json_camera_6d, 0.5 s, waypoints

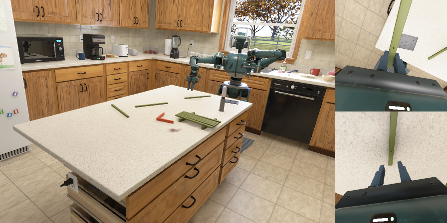R 220 -218 2212, -19 96 20, 69 27 -67, 36. L 741 -329 2106, -12 97 19, -93 -18 32, 17. Base. Camera 630, 6 -94 -34
{"right": {"position": [0.220, -0.218, 2.212], "rotation": [0.700, -0.010, 0.714, 0.690, 0.269, -0.672], "gripper": 0.036}, "left": {"position": [0.741, -0.329, 2.106], "rotation": [-0.350, 0.137, -0.927, -0.929, -0.182, 0.323], "gripper": 0.017}, "base": [0.000, 0.000, 0.000]}

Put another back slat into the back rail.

{"right": {"position": [0.205, -0.180, 2.213], "rotation": [0.870, 0.076, 0.487, 0.453, 0.265, -0.851], "gripper": 0.036}, "left": {"position": [0.741, -0.329, 2.106], "rotation": [-0.349, 0.135, -0.927, -0.929, -0.182, 0.323], "gripper": 0.000}, "base": [0.000, 0.000, 0.000]}
